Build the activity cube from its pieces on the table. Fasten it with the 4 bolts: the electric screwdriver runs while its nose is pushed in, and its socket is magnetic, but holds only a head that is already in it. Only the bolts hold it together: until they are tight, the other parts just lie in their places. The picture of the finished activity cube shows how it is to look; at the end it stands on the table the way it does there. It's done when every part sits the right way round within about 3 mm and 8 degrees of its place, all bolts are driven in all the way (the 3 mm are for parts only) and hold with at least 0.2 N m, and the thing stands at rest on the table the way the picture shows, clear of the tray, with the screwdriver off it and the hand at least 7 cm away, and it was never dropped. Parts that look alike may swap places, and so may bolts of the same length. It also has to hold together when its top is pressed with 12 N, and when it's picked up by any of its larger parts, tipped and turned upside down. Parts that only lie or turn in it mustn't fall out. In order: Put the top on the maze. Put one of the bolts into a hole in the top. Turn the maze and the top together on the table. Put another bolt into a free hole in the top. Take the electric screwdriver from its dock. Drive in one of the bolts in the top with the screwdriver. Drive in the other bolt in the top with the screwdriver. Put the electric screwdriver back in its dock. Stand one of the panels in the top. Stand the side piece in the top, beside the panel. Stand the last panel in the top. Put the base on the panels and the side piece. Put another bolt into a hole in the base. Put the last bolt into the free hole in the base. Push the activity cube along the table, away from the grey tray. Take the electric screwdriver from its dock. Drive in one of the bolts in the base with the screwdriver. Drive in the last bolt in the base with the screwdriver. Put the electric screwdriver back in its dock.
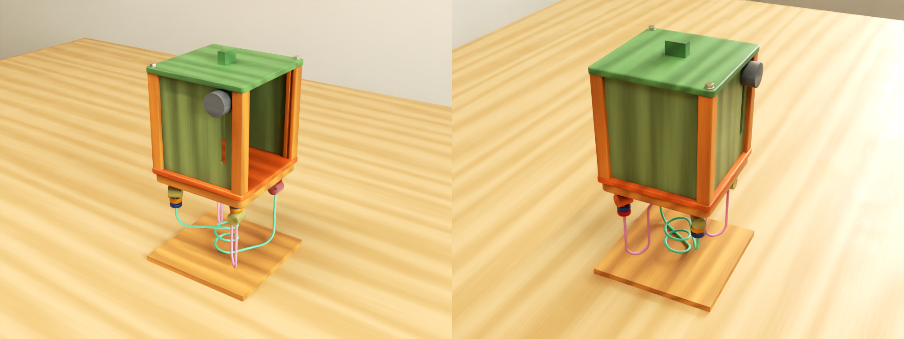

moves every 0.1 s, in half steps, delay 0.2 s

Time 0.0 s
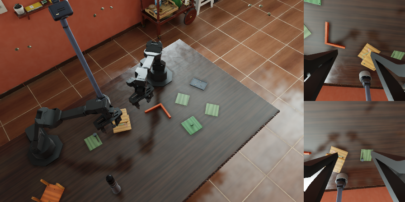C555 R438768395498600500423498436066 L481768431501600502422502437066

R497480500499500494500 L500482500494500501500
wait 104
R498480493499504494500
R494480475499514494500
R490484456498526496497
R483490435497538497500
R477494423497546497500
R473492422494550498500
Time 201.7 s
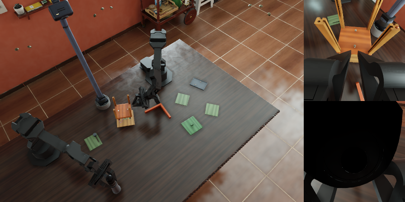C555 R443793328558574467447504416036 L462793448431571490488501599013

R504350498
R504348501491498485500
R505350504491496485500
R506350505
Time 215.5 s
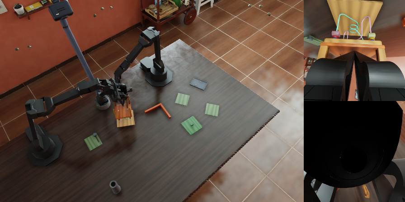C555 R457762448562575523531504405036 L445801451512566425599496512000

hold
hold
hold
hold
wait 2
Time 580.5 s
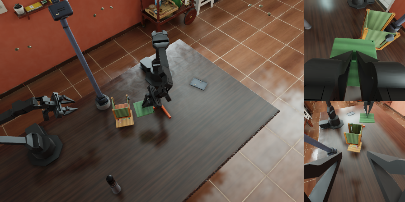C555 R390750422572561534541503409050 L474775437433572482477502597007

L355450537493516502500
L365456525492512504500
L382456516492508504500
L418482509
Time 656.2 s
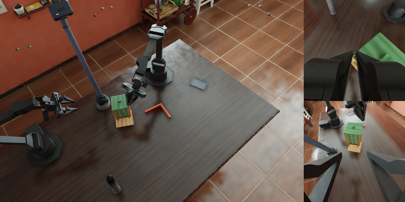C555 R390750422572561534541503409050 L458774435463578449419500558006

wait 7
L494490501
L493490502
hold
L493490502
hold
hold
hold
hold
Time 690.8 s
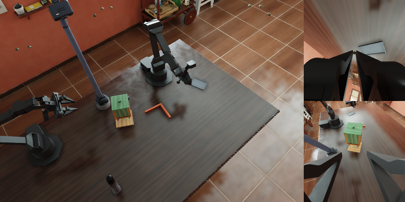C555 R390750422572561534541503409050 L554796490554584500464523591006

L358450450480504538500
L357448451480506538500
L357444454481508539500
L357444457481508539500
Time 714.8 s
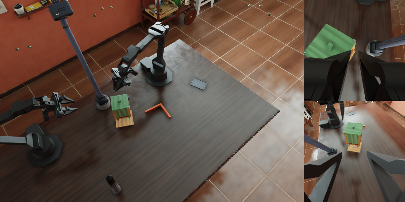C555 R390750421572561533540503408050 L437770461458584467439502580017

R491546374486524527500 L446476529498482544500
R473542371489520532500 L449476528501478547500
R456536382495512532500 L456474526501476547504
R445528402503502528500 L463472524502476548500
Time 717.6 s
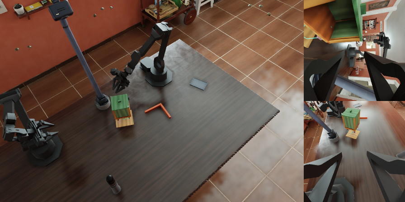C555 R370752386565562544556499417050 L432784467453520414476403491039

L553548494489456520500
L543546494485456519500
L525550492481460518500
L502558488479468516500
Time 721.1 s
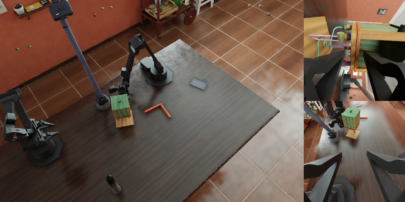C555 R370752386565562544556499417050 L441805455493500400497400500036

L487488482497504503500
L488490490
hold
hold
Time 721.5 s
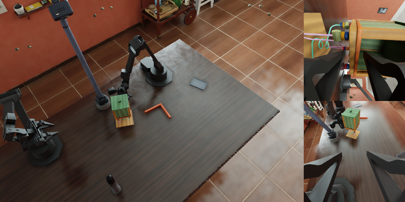C555 R370752386565562544556499417050 L439805452491500400497400500036

L493490497497500503500
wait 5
L495490496497500503464
hold
hold
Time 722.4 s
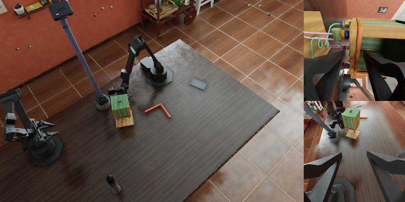C555 R370752386565562544556499417050 L439805452491500400497400500036

hold
hold
hold
hold
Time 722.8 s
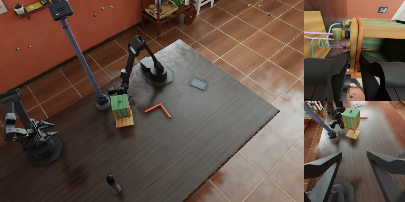C555 R370752386565562544556499417050 L439805452491500400497400500014

hold
hold
hold
hold
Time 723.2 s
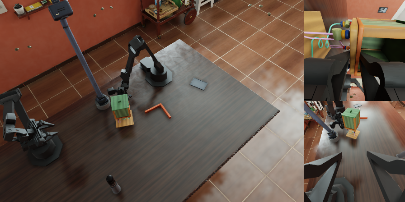C555 R370752386565562544556499417050 L439805452491500400497400500014

hold
hold
hold
hold
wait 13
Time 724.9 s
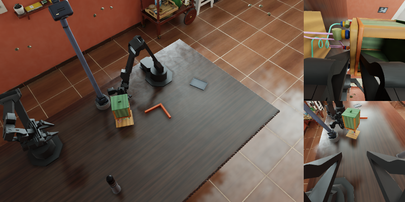C555 R370752386565562544556499417050 L439805452491500400497400500014

hold
hold
hold
hold
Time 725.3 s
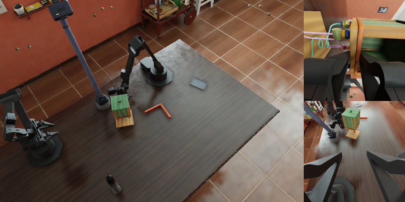C555 R370752386565562544556499417050 L439805452491500400497400500014

hold
hold
hold
hold
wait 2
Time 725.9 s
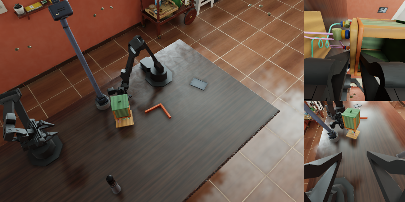C555 R370752386565562544556499417050 L439805452491500400497400500014

hold
hold
hold
hold
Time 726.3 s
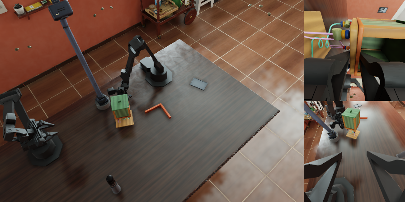C555 R370752386565562544556499417050 L439805452491500400497400500014

hold
hold
hold
hold
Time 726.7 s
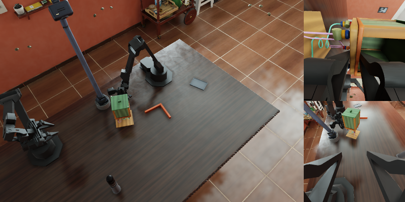C555 R370752386565562544556499417050 L439805452491500400497400500014

hold
hold
hold
hold
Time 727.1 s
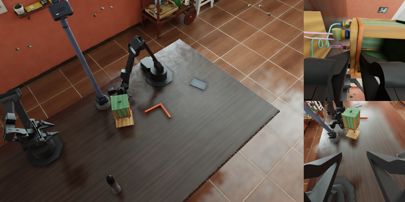C555 R370752386565562544556499417050 L439805452491500400497400500014

hold
hold
hold
hold
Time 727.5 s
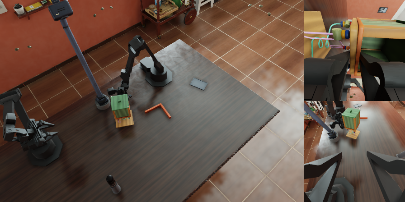C555 R370752386565562544556499417050 L439805452491500400497400500014

hold
hold
hold
hold
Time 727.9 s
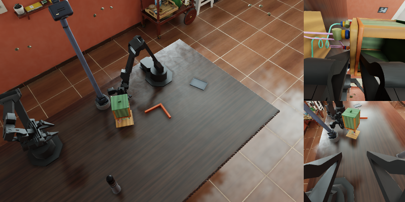C555 R370752386565562544556499417050 L439805452491500400497400500014

hold
hold
L494478498
L493458502496502505500
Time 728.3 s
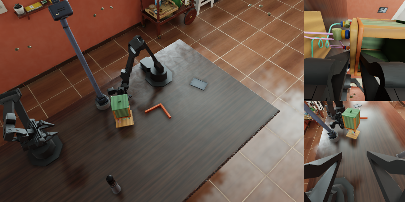C555 R370752386565562544556499417050 L439805452491500400497400500014

L493438497494502508500
L491416485492504509500
L481416469491508511500
L463434450493514512500
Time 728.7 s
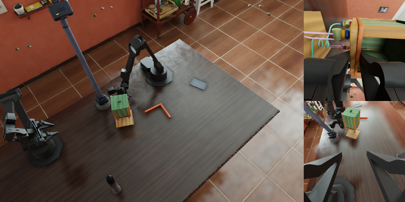C555 R370752386565562544556499417050 L439802452491501400497400500014

L446450436492522514500
L433456430490530515500
L427462428490534512500
L425466427491536508500
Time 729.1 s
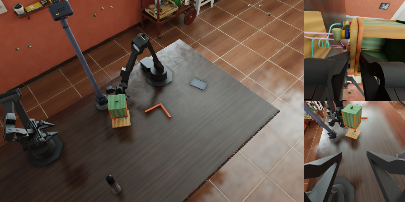C555 R370752386565562544556499417050 L434796445483499402501400501014

L429468425491536505500
L432468425490536502500
L439472425490536500500
L444472426491538495500
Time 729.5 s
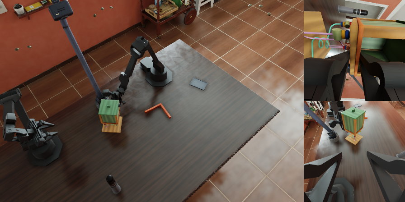C555 R370752386565562544556499417050 L423795435464497407504400501014

L448482437491534492500
L455492454491528492500
L461500471491520495500
L469500488492514501500
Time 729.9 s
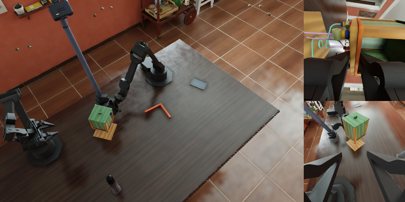C555 R370752386565562544556499417050 L416796426449498414501400501014

L478492492
L488480493
hold
hold
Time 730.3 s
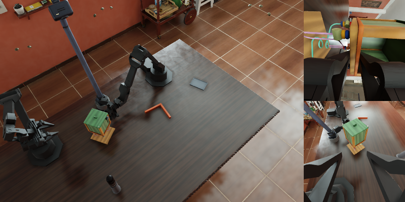C555 R370752386565562544556499417050 L411802423441501419497400501014

hold
hold
hold
hold
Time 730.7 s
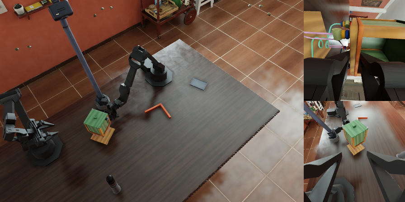C555 R370752386565562544556499417050 L411803423441501420497400502014

hold
hold
hold
hold
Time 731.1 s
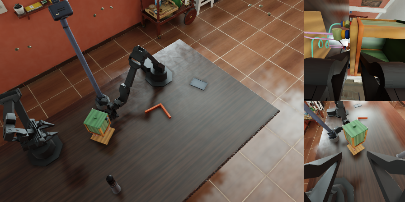C555 R370752386565562544556499417050 L411803423441501420497400502014

hold
hold
hold
hold
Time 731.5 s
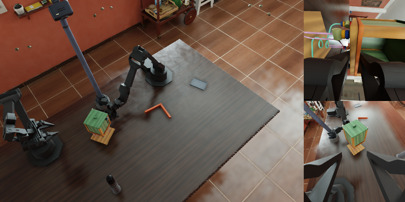C555 R370752386565562544556499417050 L411803423441501420497400502014

hold
hold
L493468492
L493476492
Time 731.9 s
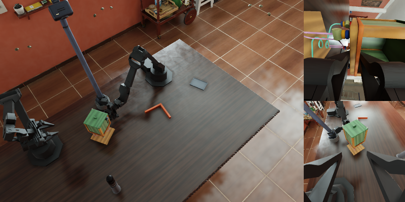C555 R370752386565562544556499417050 L411803423441501420497400502014

L493480492
L491476492
L489472494
L488472496
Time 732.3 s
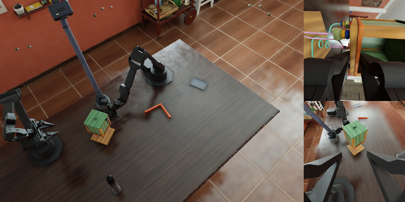C555 R370752386565562544556499417050 L411805423441500420497400502014

hold
L490472497
hold
hold
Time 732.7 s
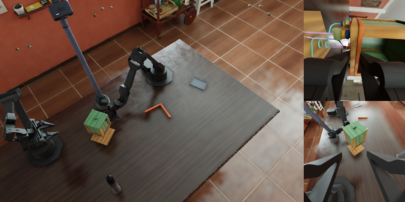C555 R370752386565562544556499417050 L411805423441499419498400502014

hold
hold
hold
hold
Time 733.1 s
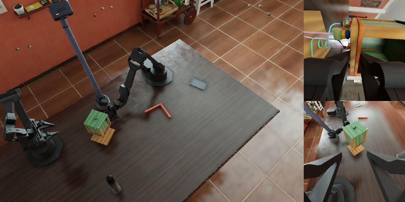C555 R370752386565562544556499417050 L411805423441499419498400502014

hold
hold
hold
L488472496
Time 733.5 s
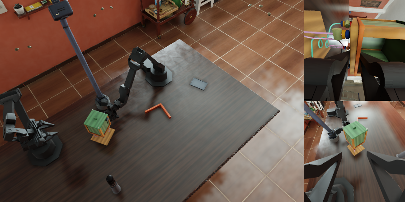C555 R370752386565562544556499417050 L411805423441499419498400502014

L489470494
L491472492
L495474491
hold
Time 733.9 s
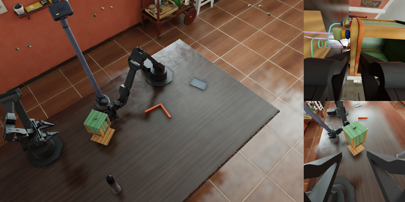C555 R370752386565562544556499417050 L411805423441499419498400503014

L496474489
hold
hold
hold
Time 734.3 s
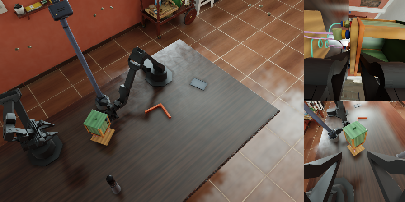C555 R370752386565562544556499417050 L411805423440499420498400503014

hold
hold
hold
hold
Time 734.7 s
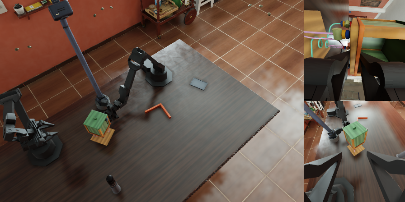C555 R370752386565562544556499417050 L410805423440499420498400503014

hold
L498474490493500505522
hold
hold
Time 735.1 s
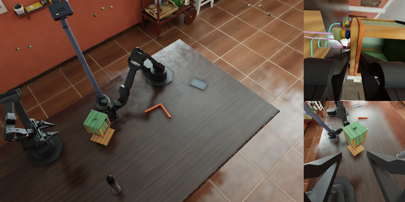C555 R370752386565562544556499417050 L410805423440499420498400503014

hold
hold
hold
hold
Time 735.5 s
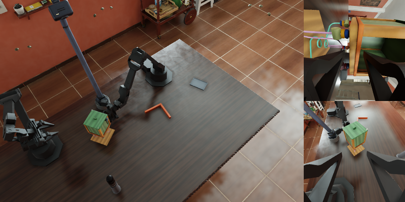C555 R370752386565562544556499417050 L410805423440499420498400503036

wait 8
L506474499
L514468511
L523466529
L530462545495500506500
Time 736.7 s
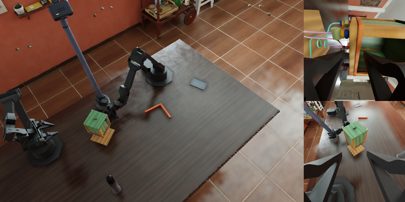C555 R370752386565562544556499417050 L410805423440498420498400504036

L528458548
L523462544
L514464534
hold
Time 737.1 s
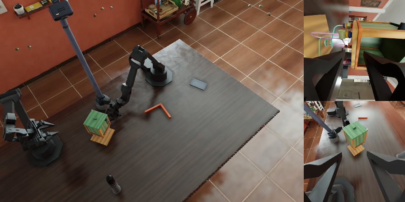C555 R370752386565562544556499417050 L415805429440499420498400503036

L502464510
hold
hold
hold
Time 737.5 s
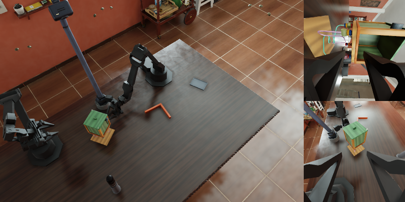C555 R370752386565562544556499417050 L417805432440499420498400503036

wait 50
L496464502495500506500
hold
hold
hold
hold
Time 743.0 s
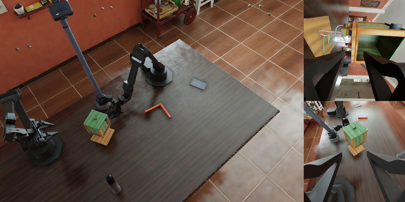C555 R370752386565562544556499417050 L417805432441499420498400503036

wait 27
R503492500
R509490495498502499500
R517488485499504502504
R529494464501512508500
R538502446503522513500
R549512429503530518500
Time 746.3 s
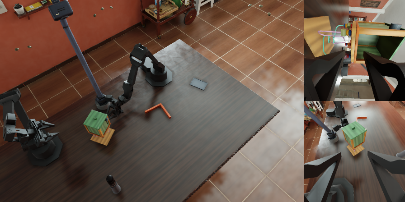C555 R372752384565563543554501416054 L417805432441499420498400503036

R557518420502536520500
R563522412502538520500
R567524410501540518500
R572528407499542517500
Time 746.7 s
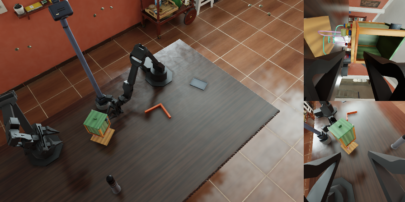C555 R379755374564568535540509409054 L417805432441499420498400503036

R577532408496542517500
R585532407493542515500
R594534409493542512504
R603534411489542507500
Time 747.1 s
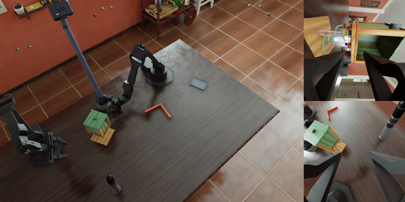C555 R391763358561577519512515402054 L417805432441499420498400503036

R609536413486540504500
R616536419484538500500
R623532427484536497500
R630530438483534492500
